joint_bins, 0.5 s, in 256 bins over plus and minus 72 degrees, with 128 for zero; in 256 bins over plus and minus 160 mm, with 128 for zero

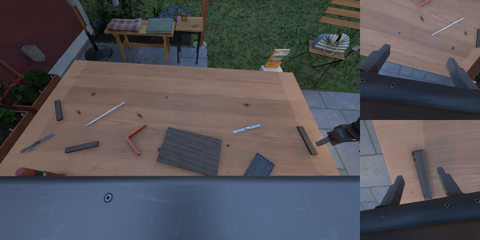R joints 85 78 -123 70 -53 11 84, 352 -710 94, -1 0 -100, -4 100 0, 64. L joints 138 7 -139 62 -85 59 126, 588 236 568, 0 0 -100, 0 100 0, 110. Torso joints 811. Base. Head 0 60. Camera 117 0 730, 50 0 -87, 0 -100 0

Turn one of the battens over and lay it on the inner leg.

109 117 129 114 145 136 134 107 128 128 128 128 128 128 128 255 128 128 128 128 128 128
